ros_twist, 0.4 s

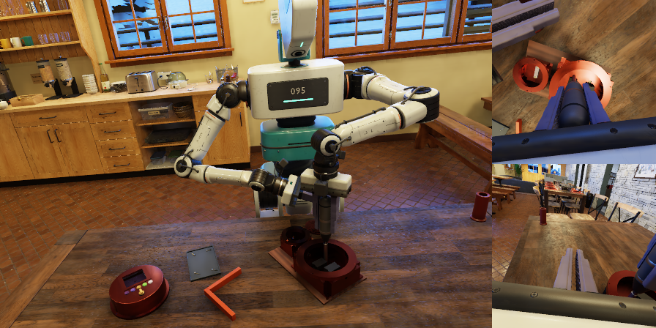R 321 87 149, 25 93 -27, 97 -26 1, 7. L 450 33 151, 0 0 -100, 51 86 0, 36. Base. Camera 1256 -121 718, -91 -7 -40, -3 99 -10

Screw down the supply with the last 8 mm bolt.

right_twist: {linear: {x: 0.000, y: 0.000, z: 0.000}, angular: {x: 0.00, y: 0.00, z: 0.00}}
right_gripper: {position: 0.009}
left_twist: {linear: {x: 0.000, y: 0.000, z: 0.000}, angular: {x: 0.00, y: 0.00, z: 0.00}}
left_gripper: {position: 0.000}
cmd_vel: {linear: {x: 0.000, y: 0.000}, angular: {z: 0.000}}
